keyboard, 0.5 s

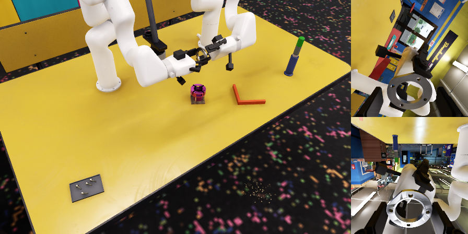R 100 664 975, 82 4 57, -57 0 82, 71. L 128 665 994, -82 -3 -57, 31 -86 -40, 84. Camera 1674, 0 73 69, 100 -1 0

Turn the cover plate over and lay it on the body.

R> x9 L> a2 s1 x39
